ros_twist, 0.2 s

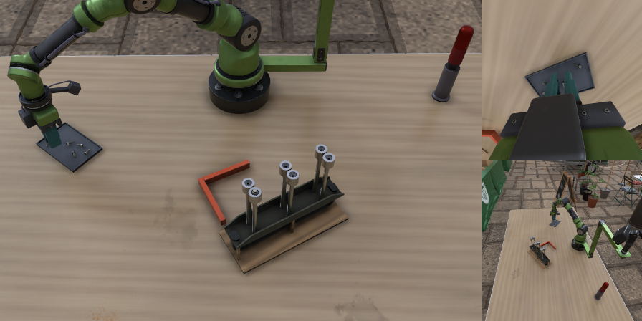R 213 -459 45, 2 -3 -100, -76 -65 0, 14. Camera 1025 34 956, -63 -2 -78, -1 100 -2

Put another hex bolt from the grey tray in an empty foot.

twist: {linear: {x: -0.033, y: 0.043, z: -0.033}, angular: {x: 0.00, y: 0.00, z: 0.04}}
gripper: {position: 0.014}
